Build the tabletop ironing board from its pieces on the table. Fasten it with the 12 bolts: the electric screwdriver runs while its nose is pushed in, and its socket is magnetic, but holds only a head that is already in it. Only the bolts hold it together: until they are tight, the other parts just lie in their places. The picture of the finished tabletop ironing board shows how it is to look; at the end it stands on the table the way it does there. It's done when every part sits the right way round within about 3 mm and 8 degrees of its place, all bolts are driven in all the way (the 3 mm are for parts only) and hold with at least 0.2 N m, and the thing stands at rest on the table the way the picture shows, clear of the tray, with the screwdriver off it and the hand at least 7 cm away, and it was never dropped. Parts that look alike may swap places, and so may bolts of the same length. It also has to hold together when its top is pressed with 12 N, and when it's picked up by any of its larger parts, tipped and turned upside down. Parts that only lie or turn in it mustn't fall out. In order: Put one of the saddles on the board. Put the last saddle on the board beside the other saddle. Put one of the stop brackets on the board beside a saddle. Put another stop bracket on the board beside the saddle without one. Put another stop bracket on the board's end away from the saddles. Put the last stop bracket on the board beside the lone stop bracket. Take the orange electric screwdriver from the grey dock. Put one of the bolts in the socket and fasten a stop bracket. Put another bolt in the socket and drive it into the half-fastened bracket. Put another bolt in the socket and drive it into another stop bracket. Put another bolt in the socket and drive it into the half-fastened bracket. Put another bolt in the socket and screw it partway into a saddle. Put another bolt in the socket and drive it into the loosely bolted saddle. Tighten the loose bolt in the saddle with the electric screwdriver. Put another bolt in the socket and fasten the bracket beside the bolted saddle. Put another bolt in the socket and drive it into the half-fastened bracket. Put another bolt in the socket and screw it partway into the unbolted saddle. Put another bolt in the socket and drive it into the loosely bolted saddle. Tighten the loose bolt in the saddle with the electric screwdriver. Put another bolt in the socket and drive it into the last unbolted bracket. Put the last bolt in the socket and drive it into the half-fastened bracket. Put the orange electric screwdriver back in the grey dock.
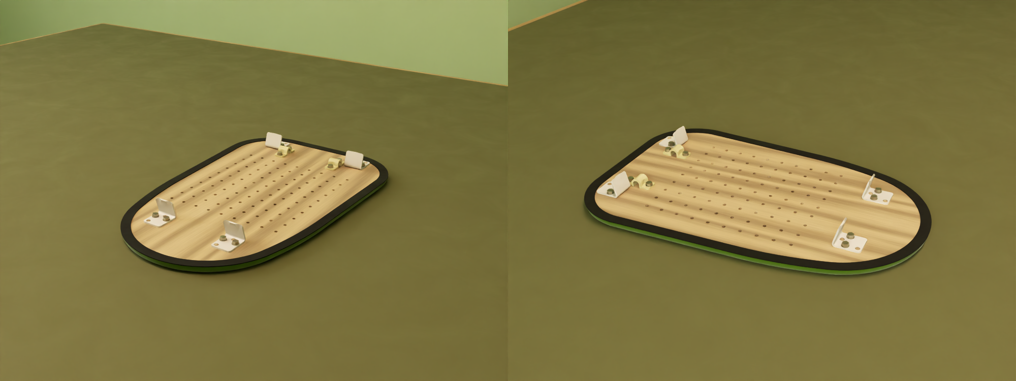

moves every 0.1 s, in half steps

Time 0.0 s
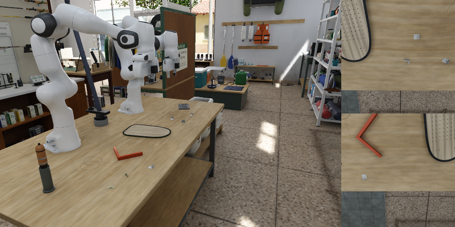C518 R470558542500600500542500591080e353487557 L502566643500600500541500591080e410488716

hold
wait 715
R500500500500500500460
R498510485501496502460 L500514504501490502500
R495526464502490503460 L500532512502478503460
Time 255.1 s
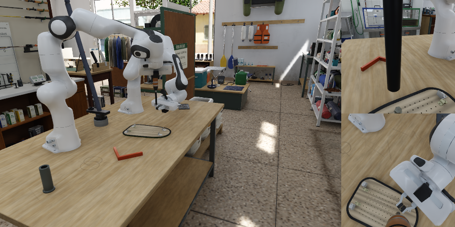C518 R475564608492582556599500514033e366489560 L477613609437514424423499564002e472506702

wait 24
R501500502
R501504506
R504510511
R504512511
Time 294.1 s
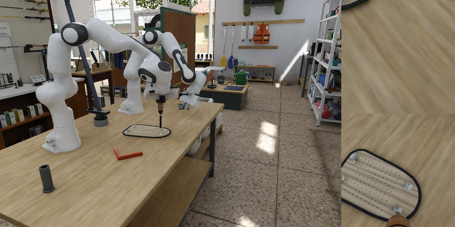C518 R483596587488581558599503516033e385496553 L526630665451584478459500591008e471503710

L548500595505562488500
L541502594504562486500
L533502589503562485500
L527504586501562486500
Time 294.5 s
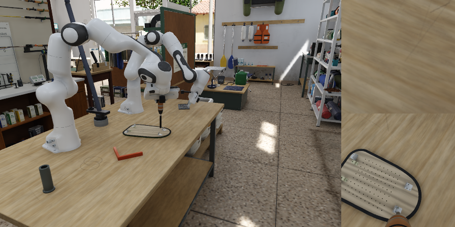C518 R483596587488581558599503516033e385496553 L534631686455589502505500600008e473504713

L522506582499564487500
L516504579496564486500
L512504576494564485500
L508504574494562485500
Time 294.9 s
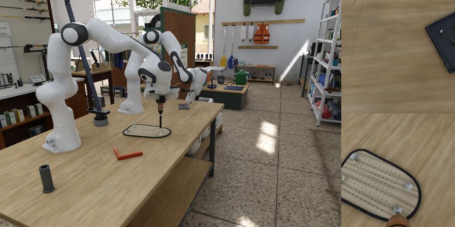C518 R483596587488581558599503516033e385496553 L537632703469593517550501587008e470502716

L501504569493562488500
L496506565491562489500
L493506564490562490500
L489506564490562490500
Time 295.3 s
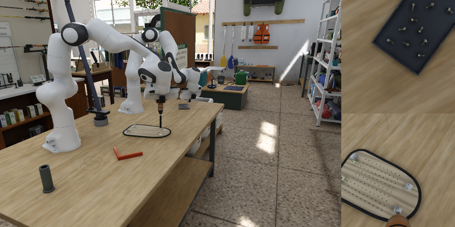C518 R483596587488581558599503516033e385496553 L537633718486597522584500554008e465498720

L485506562488562491500
L483508558487560494500
L480508558486560496500
L480508558486560499500
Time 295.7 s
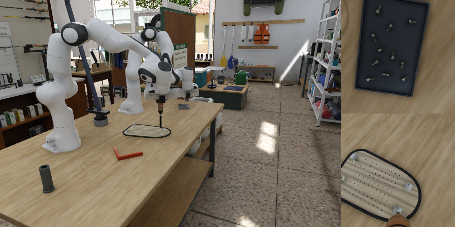C518 R483596587488581558599503516033e385496553 L533634730498599516599500510008e461496725

L478508559486560499500
L478508559487562501500
L478510559488562503500
L478514559487560505500
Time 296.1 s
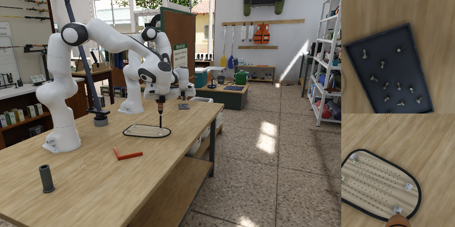C518 R483596587488581558599503516033e385496553 L528636743502600506593500464008e458496733

L478522554487556505500
L483534538491540505500
L490542522497524502500
L496540509
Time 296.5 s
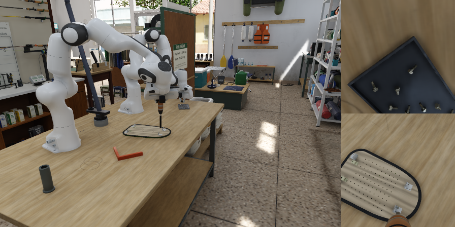C518 R483596587488581558599503516033e385496553 L525644750500600500580499441008e461500742

L499532503
L501518497500500500500
hold
hold
hold
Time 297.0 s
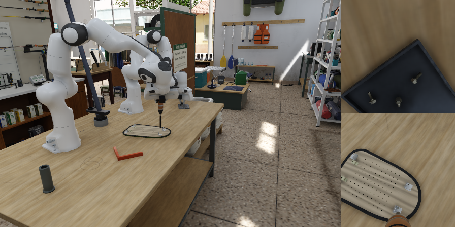C518 R483596587488581558599503516033e385496553 L525647750500600500580499441008e464502744

L500500500
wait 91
L499504498500508500500
L496508498500522500500
L496510498500522500500
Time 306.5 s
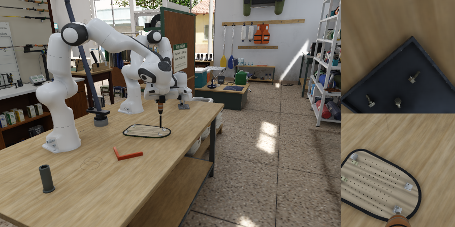C518 R483596587488581558599503516033e385496553 L524648750500600500574500433008e465503744

L499510498500512500500
L500508500
L498506501
L500504500
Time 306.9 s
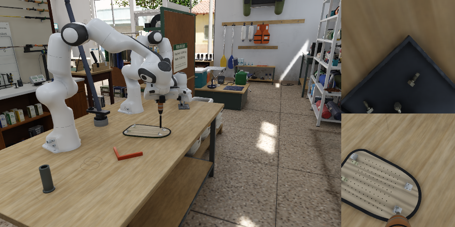C518 R483596587488581558599503516033e385496553 L524650750500600500572500431008e466504745

L500504500
L502504499
L500504500
hold
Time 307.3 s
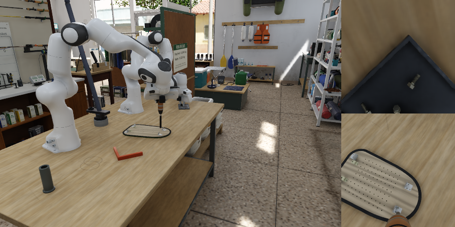C518 R483596587488581558599503516033e385496553 L524651750500600500572500431008e467505745

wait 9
L500500500500500500497
hold
hold
hold
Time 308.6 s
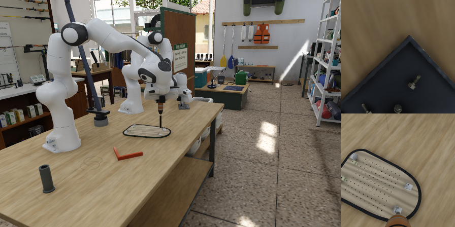C518 R483596587488581558599503516033e385496553 L524651750500600500572500431002e467505745

hold
L500502500
L500502500500500500496
L500502500
hold
L500504500500500500509
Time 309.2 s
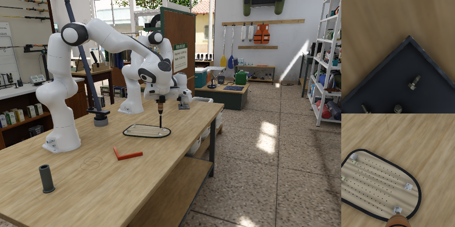C518 R483596587488581558599503516033e385496553 L524651750500600500572500431001e467505745

hold
L500506500
hold
hold
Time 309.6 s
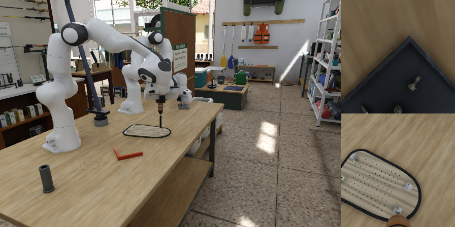C518 R483596587488581558599503516033e385496553 L524651750500600500572500431002e467505745

hold
hold
hold
hold
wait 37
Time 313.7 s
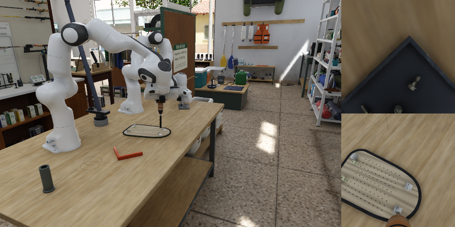C518 R483596587488581558599503516033e385496553 L524651750500600500572500431002e467505745

hold
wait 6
R500484500 L500492500
R500462500 L500470500
R495436515499494498500 L510446485502496499500
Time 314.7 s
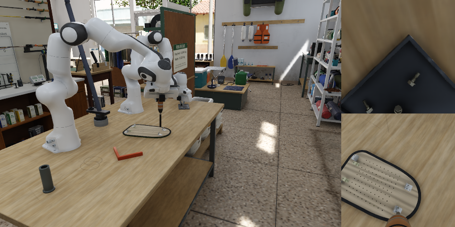C518 R483594587488581558599503516033e383495553 L524650750500600500572500431002e465503745

R484422537499488498500 L521434460503492498500
R478416559499482498500 L533442433505486497500
R478418566499478498500 L542458413506482494500
R479428563501480497500 L543470403509478495500
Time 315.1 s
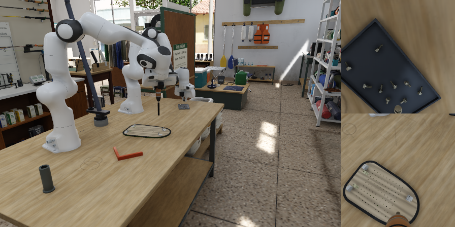C518 R479576597482581555596502528033e376492556 L531637737503600503579499439002e460497735

R482436557501482497500 L542472402510476494500
R487450542502486499500 L537470400511472491500
R490464531500490500500 L527472399511468491500
R494480517 L521472396514464492500
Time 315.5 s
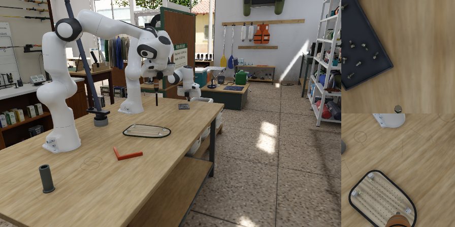C518 R476565607478582553593501538033e374491559 L538631715506599513591500457002e460496724

R498490508502498499500 L515474394517460493500
L507476392520458495500e506502462
L499476394521454497500
L488476396522448499500
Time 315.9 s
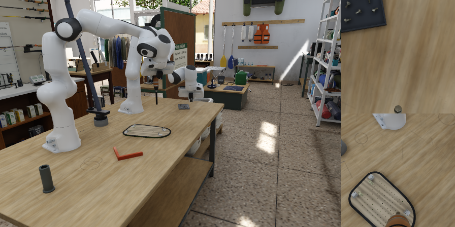C518 R476564608478581553592500539033e373491559 L540626696504596526599500484002e461496715

L479478396525444499500
L473482398527444503500
L468484401527444507500
L466486409525442511500
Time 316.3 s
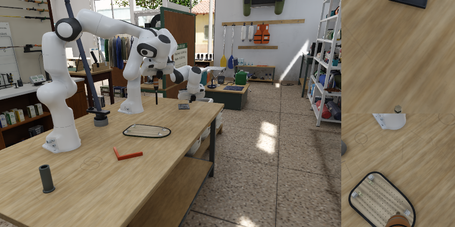C518 R476564608478581553592500539033e373491559 L535621671486589544595499531002e466501705

L463486415524442514500
L459486422523442517500
L456488428522442518500
L456492435519440521500
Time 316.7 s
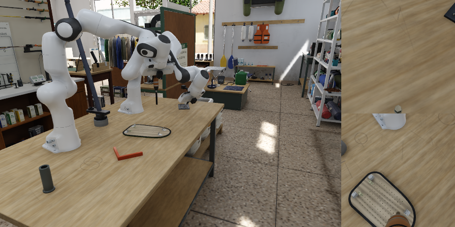C518 R476564608478581554592500539033e373491559 L526618654458578546573499568002e475509696

L453494439516440523500
L452494445512440525500
L450492446511440526500
L449494451509440527500
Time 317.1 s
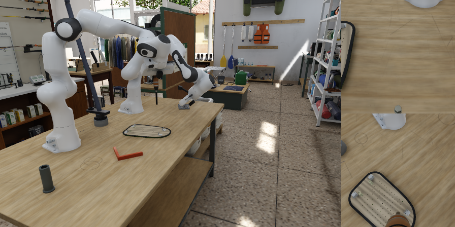C518 R476564608478581554592500539033e373491559 L516616641429565529537499593002e480516693

L448494454504440528500
L448496458500438528500
L447496461497438527500e500484537
L449496465495438528500
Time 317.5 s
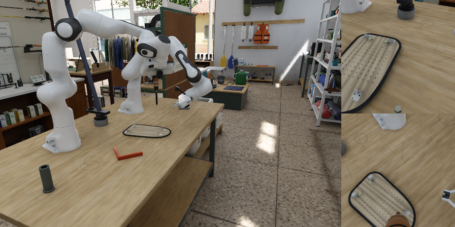C518 R476564608478581554592500539033e373491559 L504615631412548496494499600002e481515697

L449494465493436527500
L449496465491436524500
L449496465488438523500
L447496461485440522500
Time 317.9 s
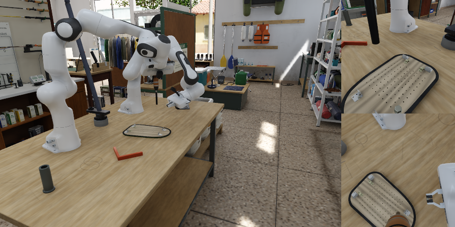C518 R476564608478581554592500539033e373491559 L492613623416529454452500588002e477510703

L445496458484440521500
L449498456487450514500
L454500457493468508500
L462502462497484502500
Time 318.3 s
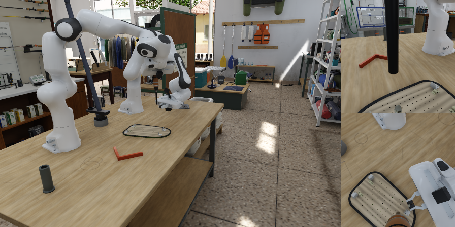C518 R476564608478581554592500539033e373491559 L481613613434515426426499567002e473506704

L471502470
L483502482500498500500
hold
hold
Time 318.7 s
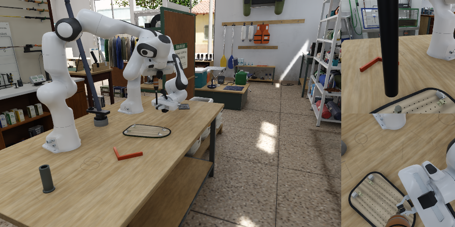C518 R476564608478581554592500539033e373491559 L476613609436514425424499565002e472505702

L501500502500498500500
L500500500
hold
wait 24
R501500502
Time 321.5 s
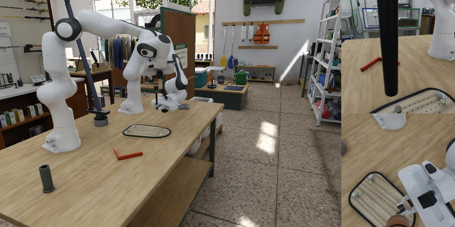C518 R476564608478581554592500539033e373491559 L477613609436514424423499564002e472505702

R500506507
R498510513
R499512510
R500510504
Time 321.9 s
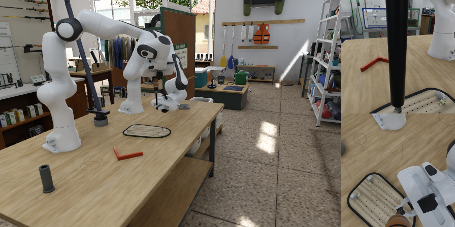C518 R476566610478581554592500539033e374491559 L477613609436514424423499564002e472505702

R500508500
R500506500
R500506500
R500506500
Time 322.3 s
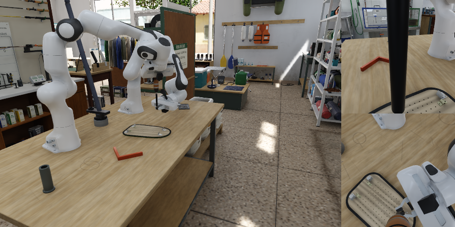C518 R476567610478581554592500539033e375491559 L477613609437514424423499564002e472505702

R500506500
R500506500 L500498500500500500509
hold
R499504498
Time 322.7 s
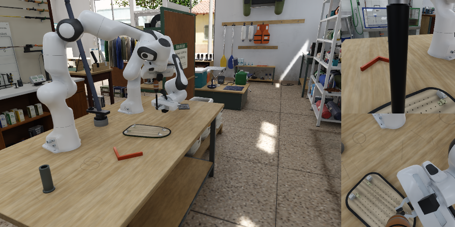C518 R476568610477581554592500539033e375492559 L476613609437515424423499564003e472505702

R499506498
R499508498
R499510498498500501500
R499510498 L500496500497500502500
